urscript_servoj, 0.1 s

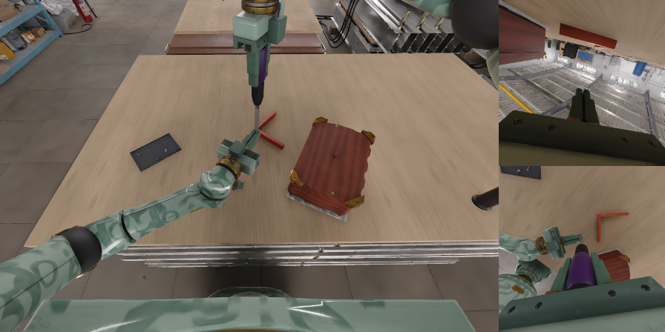R joints 118 5 -100 61 147 -112 32, 570 -20 292, 0 -1 -100, 86 -50 0, 34. L joints 38 22 -66 98 -47 -38 -80, 563 -17 111, 86 -50 1, 50 86 0, 2. Torso joints 274. Base. Head 0 56. Camera 164 0 536, 56 0 -83, 0 -100 0
servoj([2.0662, 0.0786, -1.7534, 1.0653, 2.5572, -1.9536, 0.5564]) # right
rq_move(176) # right
servoj([0.6701, 0.3909, -1.1501, 1.7068, -0.8123, -0.6567, -1.3911]) # left
rq_move(250) # left
set_torso([0.274])
set_base([0.000, 0.000, 0.0000])
set_head([0.0007, 0.9780])

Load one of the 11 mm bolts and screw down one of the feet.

servoj([2.0667, 0.0804, -1.7510, 1.0647, 2.5614, -1.9538, 0.5556]) # right
rq_move(198) # right
servoj([0.6683, 0.3908, -1.1501, 1.7063, -0.8147, -0.6564, -1.3897]) # left
rq_move(208) # left
set_head([0.0025, 0.9765])
